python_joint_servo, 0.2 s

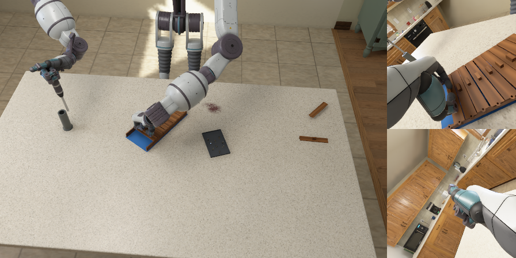R joints 88 74 -115 115 -36 -65 -146, 698 -428 354, 92 40 0, 40 -92 0, 0, tips 71 123 96, 33 57 70, 7 45 70. L joints 62 10 -68 57 90 -77 -88, 664 -96 33, 1 -2 -100, 54 84 -1, 5, tips 25 -39 133, 27 -72 135, 9 -56 79. Torso joints 560. Base. Camera 1721 210 1376, -63 -4 -77, -8 100 1
right.servo_j([1.536, 1.290, -2.013, 2.008, -0.628, -1.134, -2.551])
right.gripper.move(0.000)
right.move_thumb(0.071, 0.123, 0.096)
right.move_index(0.033, 0.057, 0.070)
right.move_middle(0.007, 0.045, 0.070)
left.servo_j([1.088, 0.183, -1.186, 1.000, 1.570, -1.337, -1.538])
left.gripper.move(0.005)
left.move_thumb(0.025, -0.039, 0.133)
left.move_index(0.027, -0.072, 0.135)
left.move_middle(0.009, -0.056, 0.079)
torso.move(0.560)
base.move(0.000, 0.000, 0.000)

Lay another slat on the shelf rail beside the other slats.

right.servo_j([1.539, 1.292, -2.014, 2.011, -0.620, -1.131, -2.560])
right.move_index(0.033, 0.059, 0.069)
right.move_middle(0.008, 0.048, 0.068)
left.servo_j([1.087, 0.181, -1.186, 0.997, 1.570, -1.336, -1.540])
left.gripper.move(0.000)
left.move_thumb(0.025, -0.044, 0.132)
left.move_index(0.028, -0.067, 0.133)
